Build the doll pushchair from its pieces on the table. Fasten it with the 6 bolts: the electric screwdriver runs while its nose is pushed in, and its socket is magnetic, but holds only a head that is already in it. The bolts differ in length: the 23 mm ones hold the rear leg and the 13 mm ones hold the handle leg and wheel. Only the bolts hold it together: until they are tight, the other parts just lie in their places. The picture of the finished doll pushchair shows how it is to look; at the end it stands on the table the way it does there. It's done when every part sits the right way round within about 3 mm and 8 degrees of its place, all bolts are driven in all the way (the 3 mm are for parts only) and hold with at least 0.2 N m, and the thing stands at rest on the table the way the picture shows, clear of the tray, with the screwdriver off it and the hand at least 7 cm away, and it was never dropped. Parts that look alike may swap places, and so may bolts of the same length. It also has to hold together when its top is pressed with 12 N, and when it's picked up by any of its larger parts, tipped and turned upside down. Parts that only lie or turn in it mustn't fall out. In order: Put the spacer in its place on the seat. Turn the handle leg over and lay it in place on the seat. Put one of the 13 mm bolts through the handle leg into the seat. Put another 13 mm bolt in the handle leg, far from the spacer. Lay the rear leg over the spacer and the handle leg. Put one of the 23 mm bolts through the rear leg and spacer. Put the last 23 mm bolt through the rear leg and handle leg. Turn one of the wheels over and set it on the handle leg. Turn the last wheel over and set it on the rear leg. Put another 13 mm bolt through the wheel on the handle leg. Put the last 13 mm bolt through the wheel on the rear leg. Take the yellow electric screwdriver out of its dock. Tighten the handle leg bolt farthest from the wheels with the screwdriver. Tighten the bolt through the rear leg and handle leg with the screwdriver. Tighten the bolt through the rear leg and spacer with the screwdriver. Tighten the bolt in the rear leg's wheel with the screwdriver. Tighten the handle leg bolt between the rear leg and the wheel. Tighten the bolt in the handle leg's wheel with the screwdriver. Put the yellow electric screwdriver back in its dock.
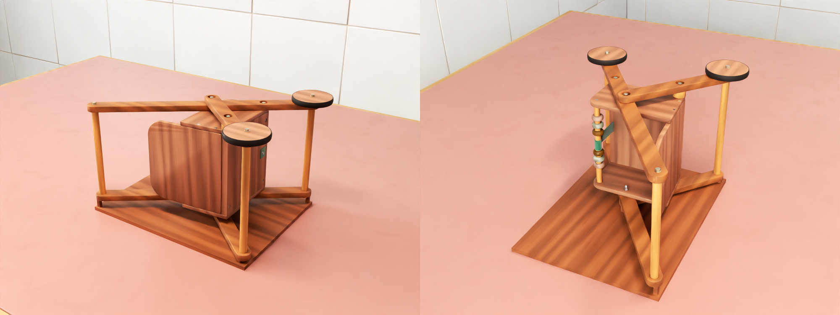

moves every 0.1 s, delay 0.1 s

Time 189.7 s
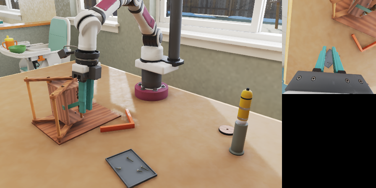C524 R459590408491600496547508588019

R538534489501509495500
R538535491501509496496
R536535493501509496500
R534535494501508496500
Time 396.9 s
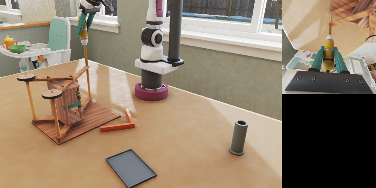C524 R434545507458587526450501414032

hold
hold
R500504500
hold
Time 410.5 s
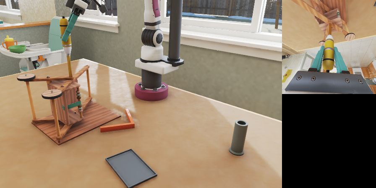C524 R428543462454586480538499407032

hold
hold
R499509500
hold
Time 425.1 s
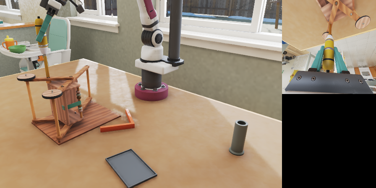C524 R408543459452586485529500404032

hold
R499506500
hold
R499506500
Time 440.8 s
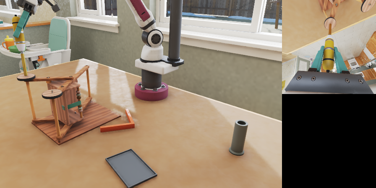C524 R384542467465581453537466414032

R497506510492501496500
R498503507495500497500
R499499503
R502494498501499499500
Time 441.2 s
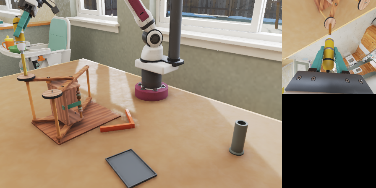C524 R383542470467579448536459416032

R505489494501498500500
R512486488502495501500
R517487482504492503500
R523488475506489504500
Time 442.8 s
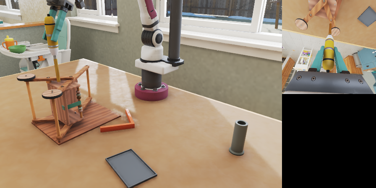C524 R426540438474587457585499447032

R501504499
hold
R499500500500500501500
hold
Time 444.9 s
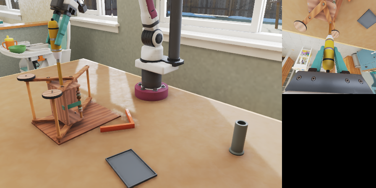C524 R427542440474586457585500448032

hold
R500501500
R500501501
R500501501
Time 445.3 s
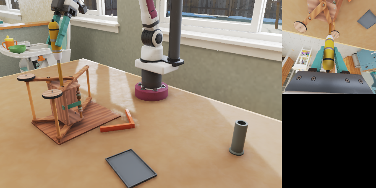C524 R427543440474587457585500448032

R500501501
hold
hold
R500501500
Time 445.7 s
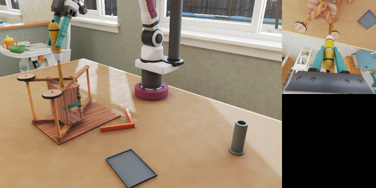C524 R427544441474586457585500448032

hold
hold
hold
hold
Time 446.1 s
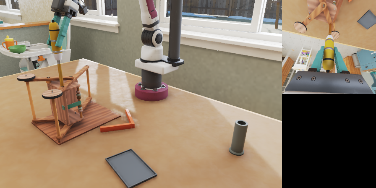C524 R427544441474586457585500448032

hold
R500502500
R500503500
R500504500
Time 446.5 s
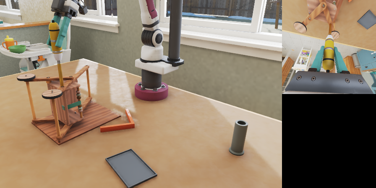C524 R427544441474586457585500448032

R500505500
R500505500
R500505500
R500505500
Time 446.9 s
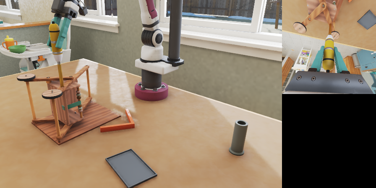C524 R427545441474586457585500448032

R500505500
R500505500
R500505500
R500505500
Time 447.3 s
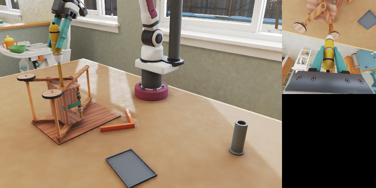C524 R427545441474586457585500448032

hold
R500505499
hold
R500506500
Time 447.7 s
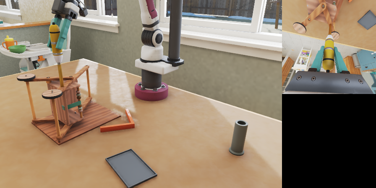C524 R427545441474586457585500448032

hold
hold
R499506500
hold
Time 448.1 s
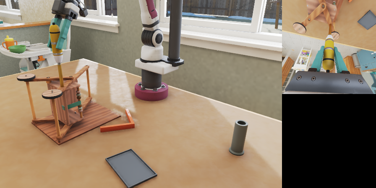C524 R427546441474586457585500448032

R500506499
R500506499
hold
R499507500
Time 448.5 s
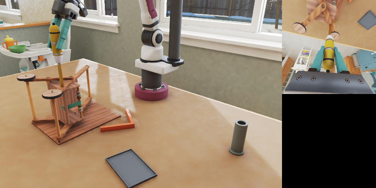C524 R427546441474586457585500448032

hold
R500507500
R500507499
hold
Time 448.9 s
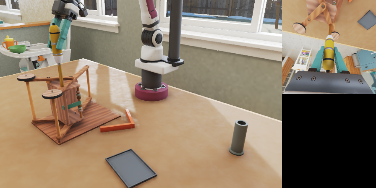C524 R427546441474586457585500448032

hold
hold
hold
R499507500
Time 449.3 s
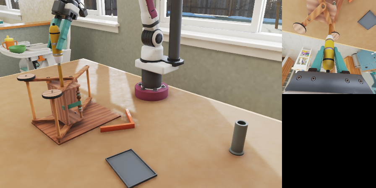C524 R427546441474586457585500448032

hold
hold
R500507500
hold
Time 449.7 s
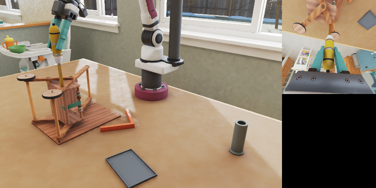C524 R427546441474586457585500448032

hold
hold
hold
hold
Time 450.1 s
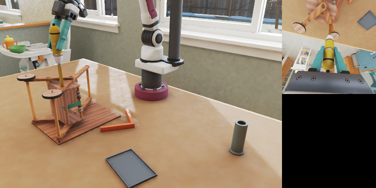C524 R427546441474586457585500448032

hold
hold
hold
hold
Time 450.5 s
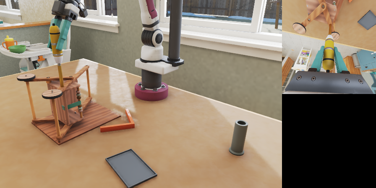C524 R427546441474586457585500448032

hold
R499506500
R498505501500500499500
R496504503499500497500
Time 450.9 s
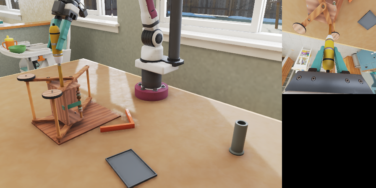C524 R427546441474586456585499448032

R494504505497500495500
R492504506497500493500
R490505507496501492500
R490506507495501491500
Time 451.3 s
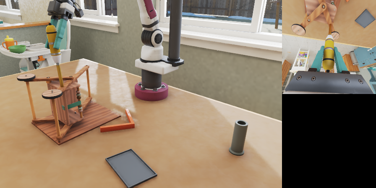C524 R423546443483585451585487449032

R490506507495500491500
R489506507495500491500
R489506507495501491500
R489506507496501491500
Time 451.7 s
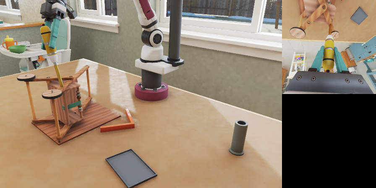C524 R418547446496582442581469451032

R489506507496500491500
R491506506496500493500
R494503505498500496500
R497498502500500498500
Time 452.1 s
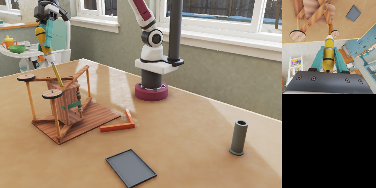C524 R415548448503578438578459453032

R499494499502500500500
R501489494504499502500
R503483487505498504500
R506481479506497507500
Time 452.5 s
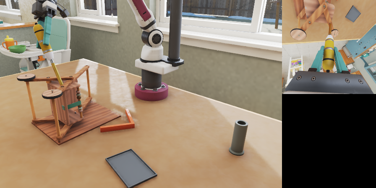C524 R415544446502582442580464452032

R509479472508496510500
R511480467508496512500
R512484463507497513500
R512489463505498513500
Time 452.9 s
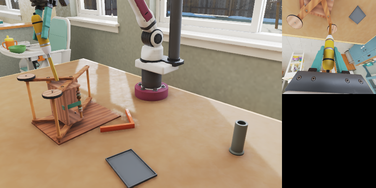C524 R420536433490588453587484453032

R512494467503498512500
R510500474501498510500
R506505483500499507500
R503506491
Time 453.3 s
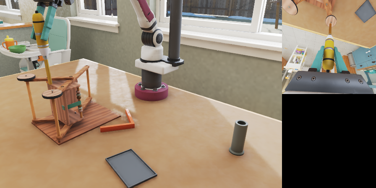C524 R424536421478587455589499454032

R500505497500500501500
R500503500
hold
R500500501
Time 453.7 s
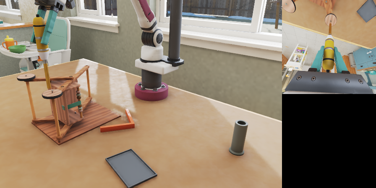C524 R424537420477586455589500454032

hold
hold
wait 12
R501500501
R502501502
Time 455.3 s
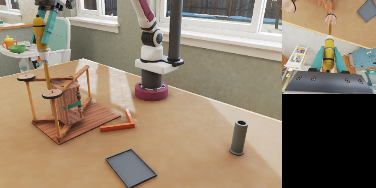C524 R424538421477587455589500454032

R503502504
R503503505
R502503503
R501502501
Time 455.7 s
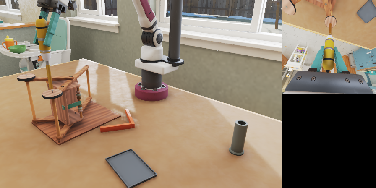C524 R425539422477586455589500454032

R501501500
R501502500
R500502500
R500502500
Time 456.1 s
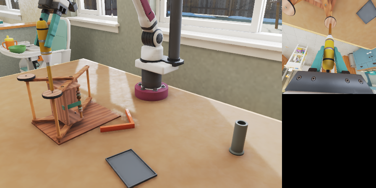C524 R425540422477586455589500454032

R499501501
hold
hold
hold
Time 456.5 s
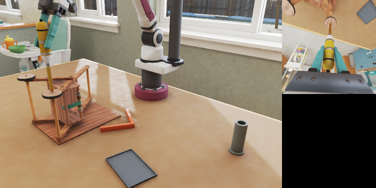C524 R425541422477586455589500454032

hold
hold
hold
hold
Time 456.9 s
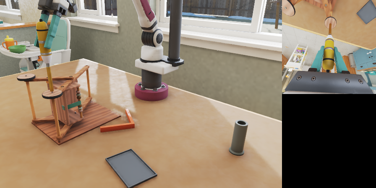C524 R425541422477586455589500454032

R501500500
R501501500
R500502501
R500503501
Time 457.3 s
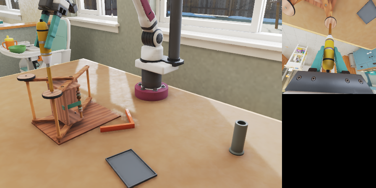C524 R425541422477586455589500454032

hold
R501504500
R501505500
R500505500
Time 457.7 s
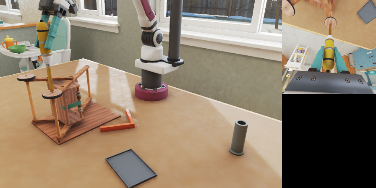C524 R425541422476586455589500454032

hold
R500503500
R500502500
R500501500
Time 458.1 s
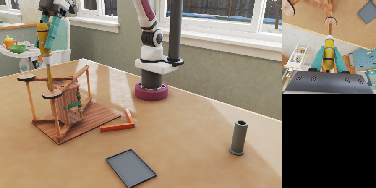C524 R425541422477586455589500454032

R500500500
R500500500
R500500500
hold
